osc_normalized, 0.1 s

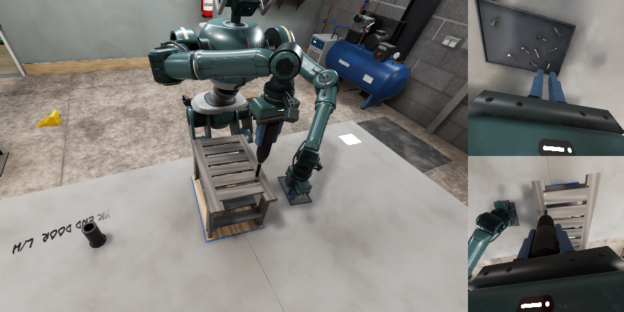R 541 -127 363, 0 0 -100, 0 -100 0, 37. L 550 64 32, 1 1 -100, 98 -20 0, 12. Base. Camera 914 -435 735, -63 36 -69, 41 90 10

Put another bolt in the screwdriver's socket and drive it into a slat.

[0.000, 0.000, 0.000, 0.000, 0.000, 0.000, 0.99, 0.000, 0.000, 0.000, 0.000, 0.000, 0.000, 0.78, 0.000, 0.000, 0.000]
